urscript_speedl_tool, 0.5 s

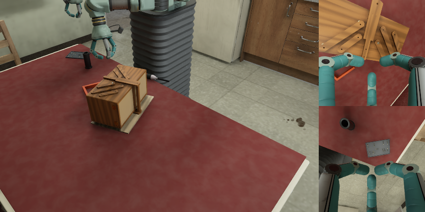R -525 545 1625, -10 99 -2, -68 -5 74, 12, tips 0 -14 132, 12 7 132, -12 7 133. L -246 555 1084, 14 94 -29, 42 -33 -85, 33, tips 0 25 133, 21 -12 133, -21 -12 133. Base. Camera 835, 0 61 79, 100 1 0

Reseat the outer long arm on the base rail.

speedl(in_tool([0.000, 0.004, 0.002, 0.00, 0.00, 0.00]), a=5) # right
rq_move(234) # right
set_thumb([0.000, 0.000, 0.000]) # right
set_index([0.000, 0.000, 0.000]) # right
set_middle([0.000, 0.000, 0.000]) # right
speedl(in_tool([0.000, -0.004, -0.002, 0.00, 0.00, 0.00]), a=5) # left
rq_move(196) # left
set_thumb([0.000, 0.000, 0.000]) # left
set_index([0.000, 0.000, 0.000]) # left
set_middle([0.000, 0.000, 0.000]) # left
set_base([-0.168, -0.070, 0.001])
